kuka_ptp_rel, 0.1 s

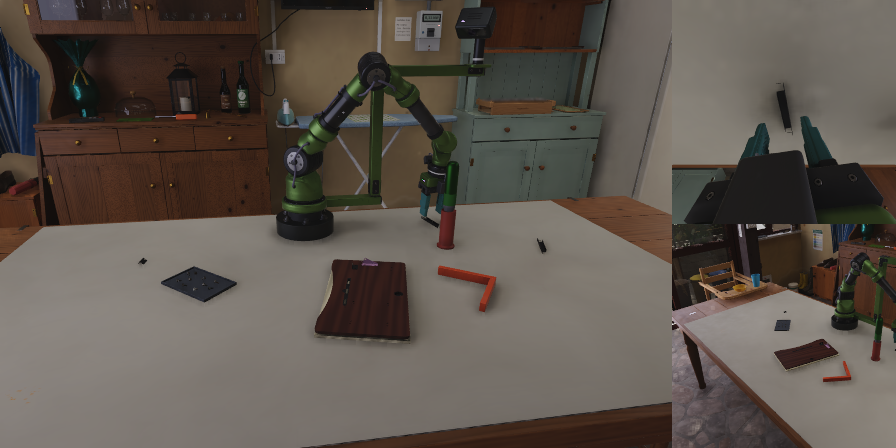R joints -54 36 40 110 -32 53 74, -7 393 40, -17 -3 -98, 23 -97 -1, 47. Camera 1257 -93 507, -92 14 -36, 15 99 0

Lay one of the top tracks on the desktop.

PTP_REL {A1 -0.27, A2 0.36, A3 -0.45, A4 0.40, A5 0.05, A6 -1.07, A7 0.92}
GRIP(20.7)
